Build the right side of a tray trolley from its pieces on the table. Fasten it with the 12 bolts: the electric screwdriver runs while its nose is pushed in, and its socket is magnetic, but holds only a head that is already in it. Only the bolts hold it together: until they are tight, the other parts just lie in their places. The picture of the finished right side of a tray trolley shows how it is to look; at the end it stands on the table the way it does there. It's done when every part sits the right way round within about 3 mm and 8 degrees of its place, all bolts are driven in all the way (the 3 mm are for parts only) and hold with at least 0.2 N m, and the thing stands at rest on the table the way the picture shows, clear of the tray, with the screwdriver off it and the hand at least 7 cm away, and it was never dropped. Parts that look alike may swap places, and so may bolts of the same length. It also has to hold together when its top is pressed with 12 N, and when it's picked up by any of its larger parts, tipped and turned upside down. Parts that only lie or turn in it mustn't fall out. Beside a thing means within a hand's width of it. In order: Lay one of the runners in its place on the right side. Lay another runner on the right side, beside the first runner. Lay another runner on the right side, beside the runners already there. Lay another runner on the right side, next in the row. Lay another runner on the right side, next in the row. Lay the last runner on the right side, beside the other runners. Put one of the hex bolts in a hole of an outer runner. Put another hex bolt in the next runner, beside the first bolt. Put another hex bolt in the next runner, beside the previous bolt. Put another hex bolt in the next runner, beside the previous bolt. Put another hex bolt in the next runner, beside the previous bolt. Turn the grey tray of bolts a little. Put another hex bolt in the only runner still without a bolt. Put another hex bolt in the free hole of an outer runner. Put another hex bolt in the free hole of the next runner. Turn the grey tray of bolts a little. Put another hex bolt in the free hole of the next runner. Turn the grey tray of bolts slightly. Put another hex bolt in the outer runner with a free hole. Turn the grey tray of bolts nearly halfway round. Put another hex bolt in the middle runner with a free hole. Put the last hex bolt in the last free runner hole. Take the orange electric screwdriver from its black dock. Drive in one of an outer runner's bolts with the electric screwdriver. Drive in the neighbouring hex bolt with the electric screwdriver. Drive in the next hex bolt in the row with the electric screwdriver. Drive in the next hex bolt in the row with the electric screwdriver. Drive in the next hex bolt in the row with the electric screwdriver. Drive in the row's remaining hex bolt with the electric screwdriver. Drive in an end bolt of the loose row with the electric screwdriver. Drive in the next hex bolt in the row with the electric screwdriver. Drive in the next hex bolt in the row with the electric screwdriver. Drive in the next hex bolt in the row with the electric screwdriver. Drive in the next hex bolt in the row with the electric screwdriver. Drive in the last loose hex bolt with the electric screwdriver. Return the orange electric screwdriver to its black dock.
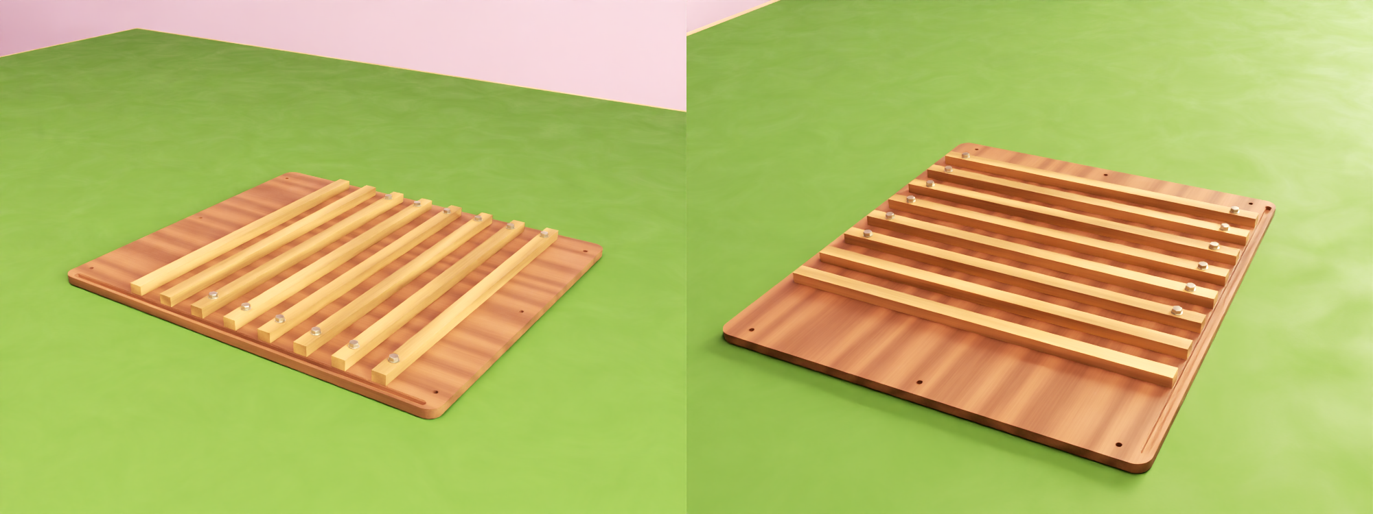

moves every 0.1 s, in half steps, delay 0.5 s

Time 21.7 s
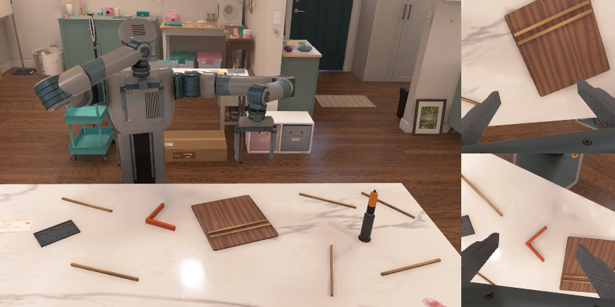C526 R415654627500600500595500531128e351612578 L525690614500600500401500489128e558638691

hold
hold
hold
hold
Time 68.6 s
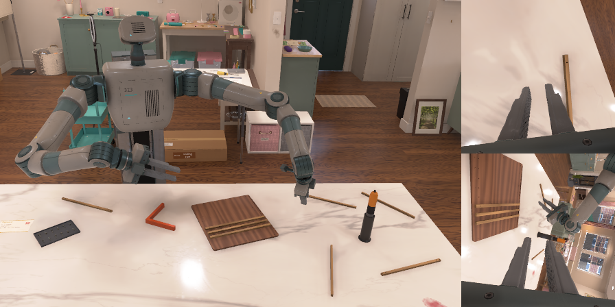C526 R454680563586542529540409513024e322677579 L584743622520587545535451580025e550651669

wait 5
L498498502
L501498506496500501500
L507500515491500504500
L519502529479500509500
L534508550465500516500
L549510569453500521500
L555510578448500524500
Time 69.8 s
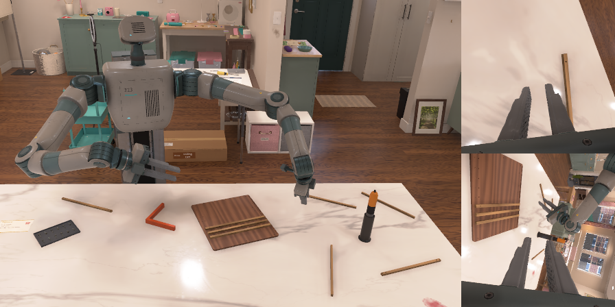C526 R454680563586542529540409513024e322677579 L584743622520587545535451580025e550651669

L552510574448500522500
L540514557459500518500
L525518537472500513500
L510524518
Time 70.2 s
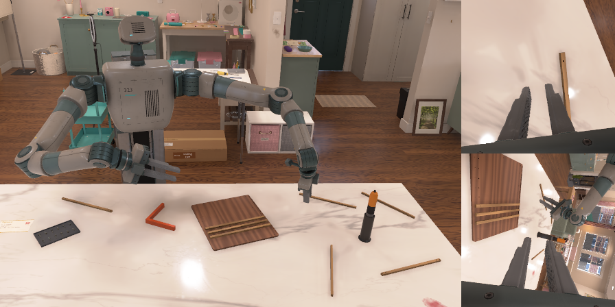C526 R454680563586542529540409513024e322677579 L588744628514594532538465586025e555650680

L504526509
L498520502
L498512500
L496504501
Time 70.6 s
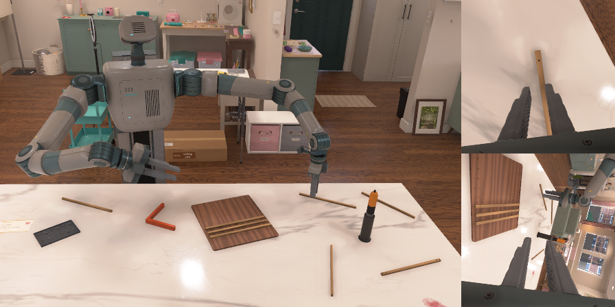C526 R454680564586542529540409513024e322677579 L597747640502600503540496591025e561649709

L498500502500500500476
hold
hold
hold
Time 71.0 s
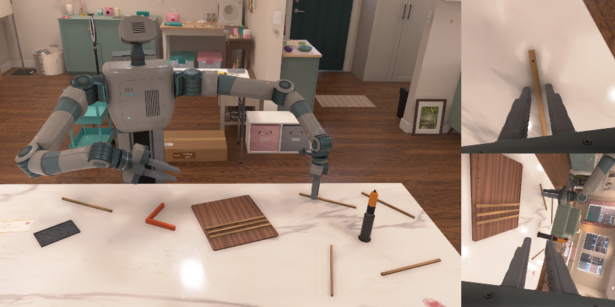C526 R454680563586542529540409513024e322677579 L598752642499600500540500591025e561651712

hold
L496496501
hold
hold
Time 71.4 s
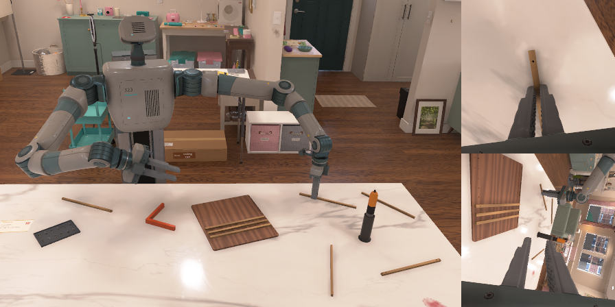C526 R454680563586542529540409513024e322677579 L598752642500600500541501591009e561652712

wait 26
R502504502504502499500 L498492500
R513510501508504500500 L498484500
R530522497519508502500 L493472497498496500500
R548532493528512504500 L487464495498492502500
R567546489540518505500 L473454488498484509500
R583556485548522505500 L456448479500476516500
R593566483555522506500 L435446468497464523500
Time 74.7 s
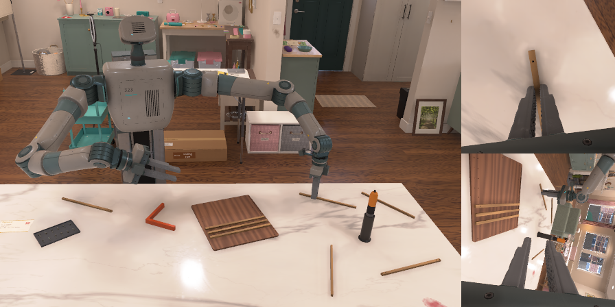C526 R455681563586542529540409511024e322677579 L598752642499600500540500591009e561651712

R595572485559522505500 L418448455499452531500
R596570490555522506500 L404452448500444537500
R597564494549520507500 L397454443501442541500e499494469
R597552501538516506500 L395454444505442542500
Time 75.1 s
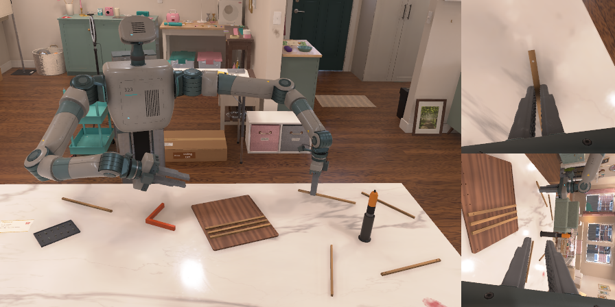C526 R465688562587538530543410490024e330681579 L595746640496600498534503594009e561650714

R594544505528512504500 L393454444508442543500
R587536513516508500500 L391454443512442544500
R583528520 L388456439515444546500
R573522524 L390454439519446547500
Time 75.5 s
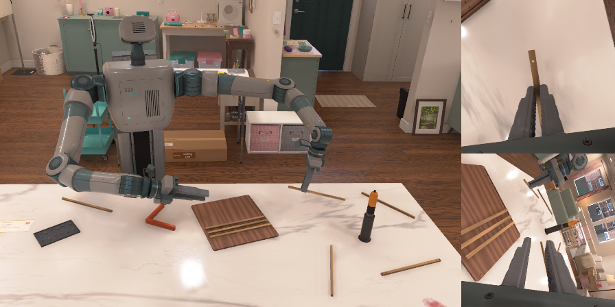C526 R482701559590531531543422454024e347688582 L581737632479597494503507600009e561648712

R565518524 L392452440521448547500e496504466
R547512518 L395450442523450548500
R532508513 L395446444525452548500
R516500507 L395446444530454551500
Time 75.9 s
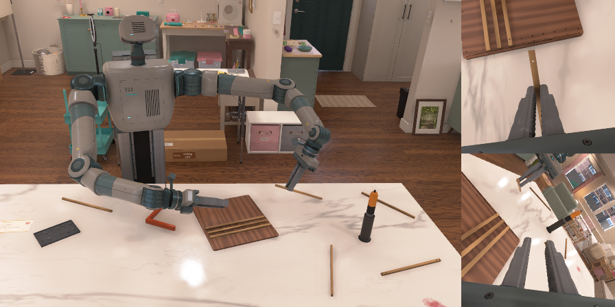C526 R500709560591528530541432439024e365691586 L562729621457589487466497594009e561648708

L393448444532458550500
L395450444534460552500e492510457
Re509490502 L396448442536464551500
L398446441539466553500
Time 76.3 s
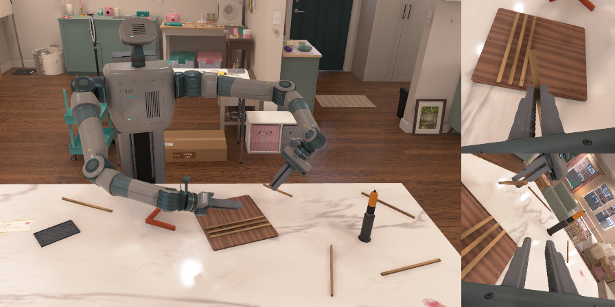C526 R511713564591528530541432439024e376692590 L543721610438576481442471576009e561649703

L397446443541470552500
L400448447541472552500
R498498502 L402450448541476552500
L411454452538482549500
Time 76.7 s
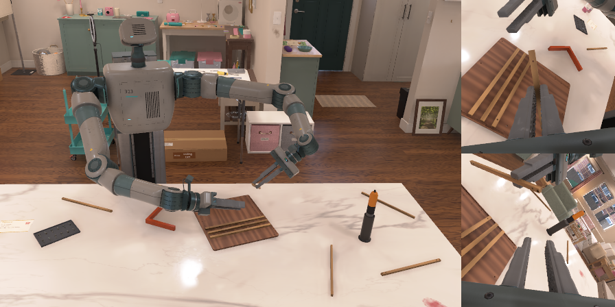C526 R513713565591528530541432439024e379692590 L524712599422558476439438550009e560650697

L423460460534486543500
L442468470526490533500
L461476480520492524500
L477486489
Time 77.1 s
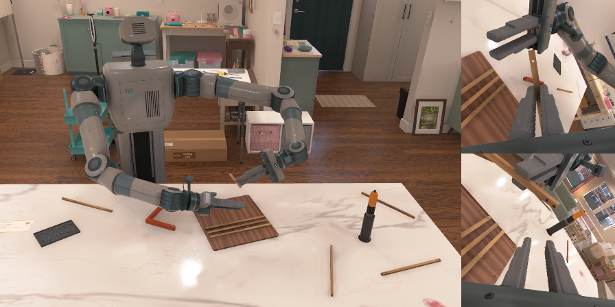C526 R513713565591528530541432439024e379691590 L506703588411536473458412520009e558651689

L489492496505498505500
hold
hold
hold
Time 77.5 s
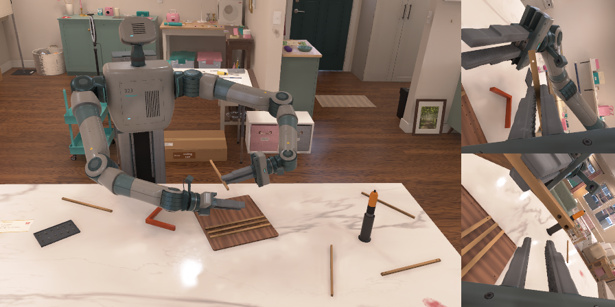C526 R513714565591528530541432439024e379691590 L493697581406519470481402498009e556656683

hold
hold
hold
hold
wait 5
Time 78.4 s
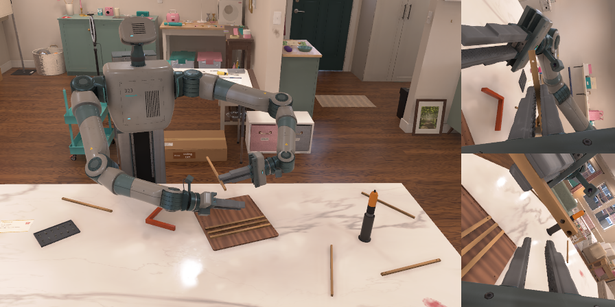C526 R513713565591528530541432439024e379691590 L491696580406516470485401494009e555656682

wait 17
R492494500
R481492496
R463486490
R444478486
R420476483498500502500
R398476484497500507500
R382482486495500513500 L498498502502498500500
R375490492493498522500 L501500504507498496500
R372502498491498531500 L506500509517496492500
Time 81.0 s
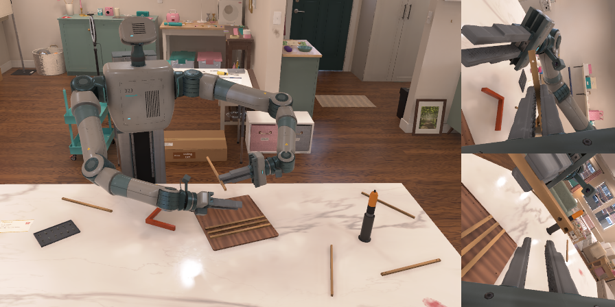C526 R509712563591528529541432439024e376691589 L491696580406516470485401494009e555656682

R370514505488498540500 L511502512529492485500
R365524510486498546500 L518506516543488480500
R361526513485498551500 L523510519552484474500
R360528515485498553500 L528516522559480470500
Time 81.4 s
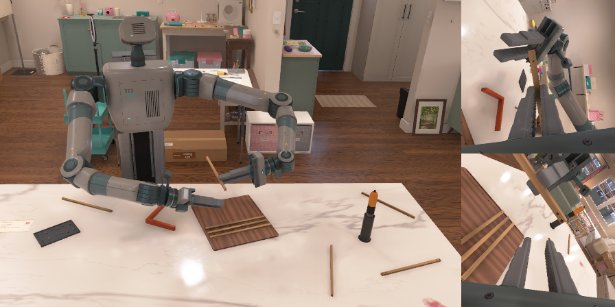C526 R491709560590534528544433440024e358690584 L491696580406516469485401493009e555656682

R360528515485500553500 L530522524562476467500
R359526513485500553500 L532530523562472467500e494418491
R359524512485498551500 L532536525560468466500
R359520510485498551500 L533542527558464466500e489438486
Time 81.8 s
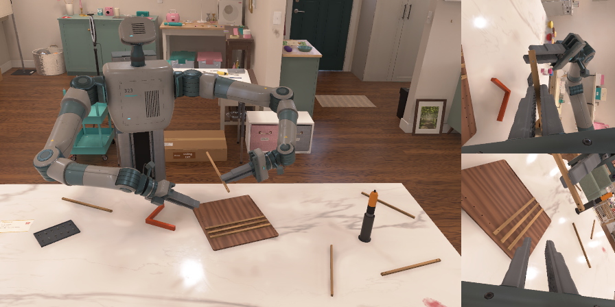C526 R468712561578557525560441445024e338680578 L494697582410531469477406473009e557650684

R357520510485498553500 L533548527556460465500e489462488
R357518510483500553500e469442499 L532554525551458464500e491482486
R359516510483500553500 L532558525547454463500e491490479
R367514510484500549500 L535566527544452461500e492498475
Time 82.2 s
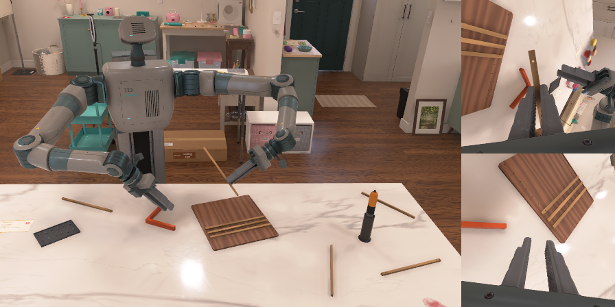C526 R443717563557581518576458450024e324666575 L500701586423558473469429436009e557637686

R383514508487498544500 L537570527540448460500e491508471
R407510507491498535500 L535574527536446459500e490516463
R433506505494500526500 L535582527531446458500e486522456
R459500501495500515500 L534584525528448459500e485524450
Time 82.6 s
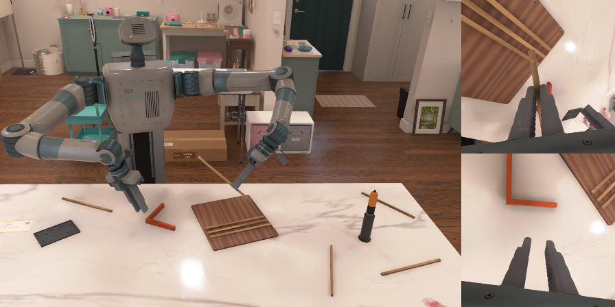C526 R417721564529595509586478453024e315655575 L506711591444581480477462410009e556628685

R480500502 L532582523522452462500e482532449
L525572519517460467500e483534453
R497500503500500502500 L518566516513470475500
L512550509507480484500
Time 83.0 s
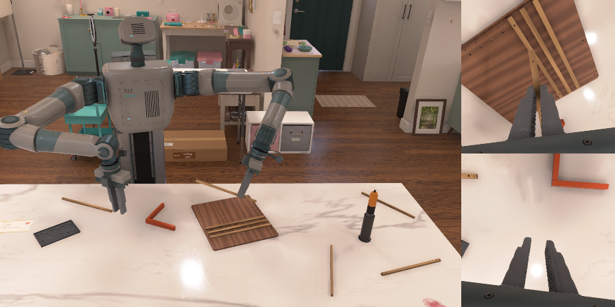C526 R397723566505600501589496455024e310648576 L512724596471595489502489401009e555629681

L508538506502488491500
L503526503
L498516502
L498508502
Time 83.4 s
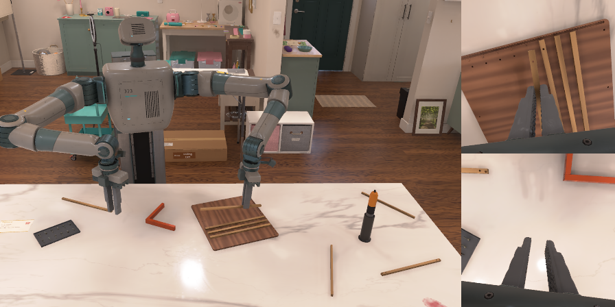C526 R394724566500600500589500455024e310647576 L518739600495600498529499404009e552634673

hold
hold
hold
L498498500
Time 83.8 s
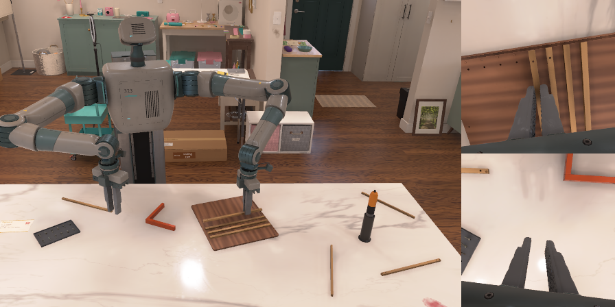C526 R394724566500600500589500455024e310646576 L519746601500600500535500406009e551637669

hold
hold
hold
hold
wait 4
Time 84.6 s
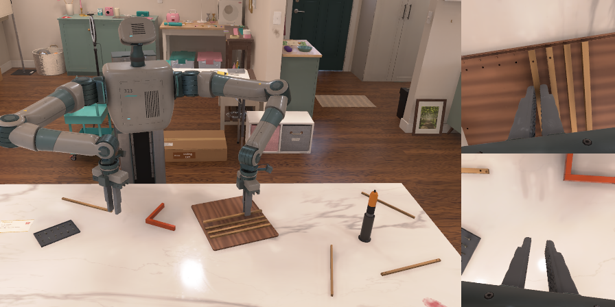C526 R394724566500600500589500455024e310646576 L519747600500600500535500406009e550638669

hold
L498500502
L498502502
L498506502
L498510500
L498512500
L498512500
L498510502
L498508502
hold
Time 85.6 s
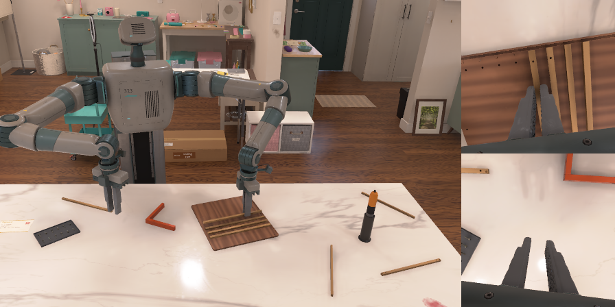C526 R394724566500600500589500455024e310646576 L519748601500600500535500406009e550639669

hold
hold
hold
hold
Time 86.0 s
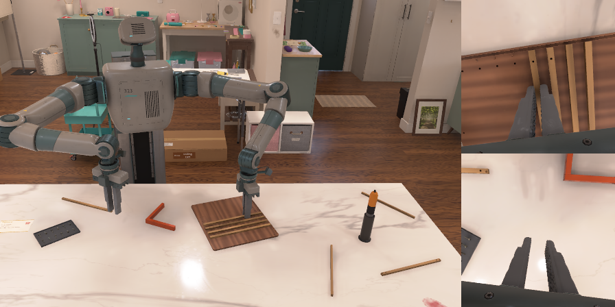C526 R394724566500600500589500455024e310646576 L519750601500600500535500406009e550640668

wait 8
L498502500500500502514
L498502500500500502509
hold
hold
hold
L498494502
L498488502
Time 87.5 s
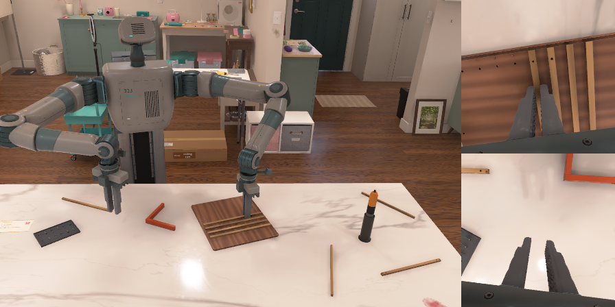C526 R394724566500600500589500455024e310647576 L519751601500600500535500406020e550640668

L498478502
L498468502
L498458500
L500454500
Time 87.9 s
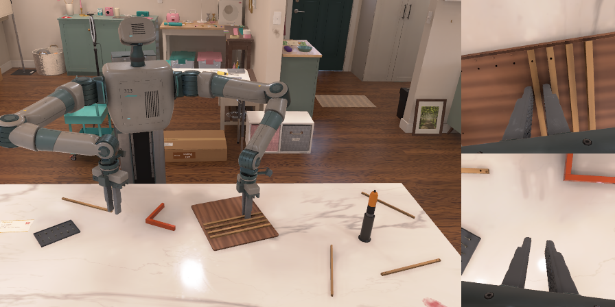C526 R394724566500600500589500455024e310647576 L519751600500600500535500406017e550641668

L500460500
L500470500e498482498
L498484502
hold
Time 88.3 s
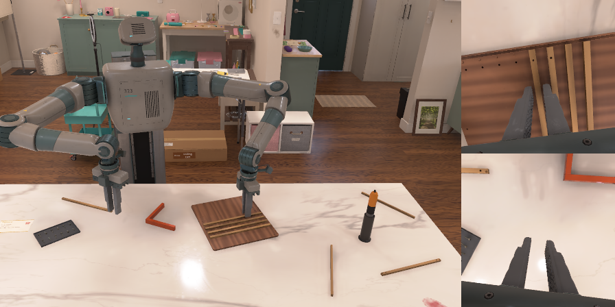C526 R394724566500600500589500455024e310646576 L519747601500600500535500406018e551639669

L498496502
hold
hold
hold
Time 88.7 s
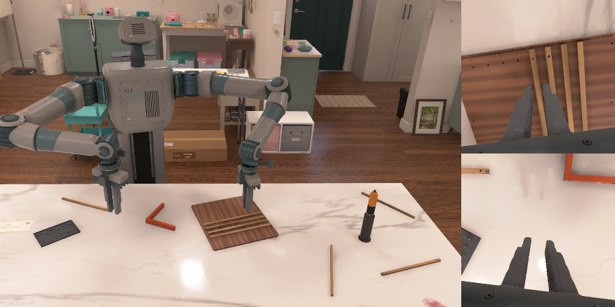C526 R394724566500600500589500455024e310647576 L519741600500600500535500406018e551636670

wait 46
B500501499
B500506496
B500514492
B500523487
B501531482
B501539477
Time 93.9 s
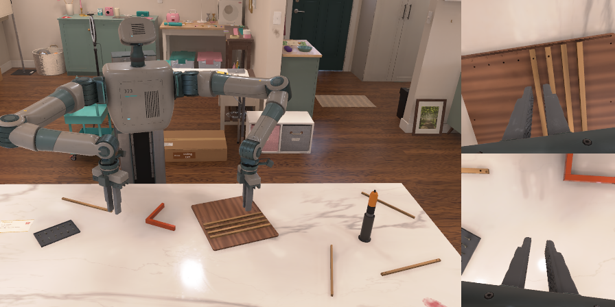C526 R394724566500600500589500455024e310647576 L519740600500600500535500406018e551635670

B501545473
B502551469
B502557466
B502562463
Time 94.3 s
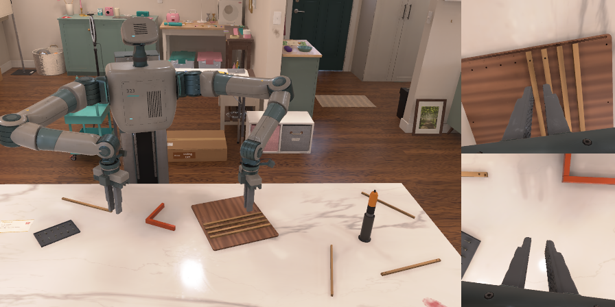C526 R395724567500600500588500453024e312647580 L521740599500600500533500406018e555635668

B503565461
B503567459
B503569458
B503570458
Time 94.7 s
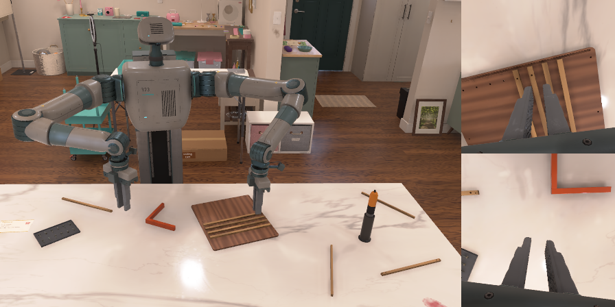C526 R402724573500600500584500446024e320647592 L531740594500600500526500403018e570635660

B503570458
B503568459
B503565461
B503562463
